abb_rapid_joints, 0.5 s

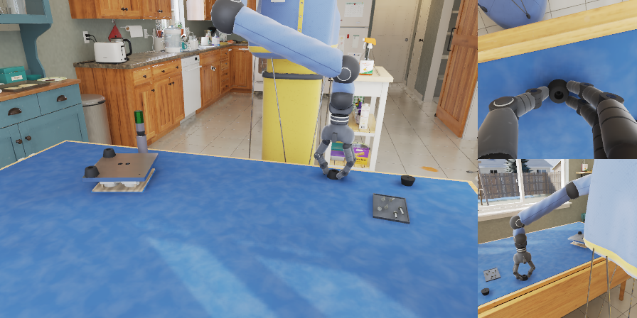R joints 75 -6 -111 79 -68 -11 101, 629 249 26, 0 0 -100, 26 97 0, 30, tips 0 -26 176, 15 26 178, -15 26 178. Torso joints 857. Base. Camera 1787 209 522, -89 -24 -38, -26 97 0
MoveAbsJ [75.2,-5.7,-111.2,79.2,-68.3,-11.3,100.9], vmax, fine, tool0;
g_MoveTo 29.8;
Set_thumb [0.0,-26.2,176.2];
Set_index [15.2,26.0,178.0];
Set_middle [-15.2,26.3,177.5];
Set_torso [857.2];
Set_base [0.0,0.0,0.0];

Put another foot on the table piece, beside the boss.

MoveAbsJ [76.0,-5.3,-110.5,80.5,-69.2,-11.1,101.6], vmax, fine, tool0;
g_MoveTo 14.9;
Set_thumb [0.0,-19.2,174.0];
Set_index [15.2,20.2,176.7];
Set_middle [-15.2,20.3,176.5];
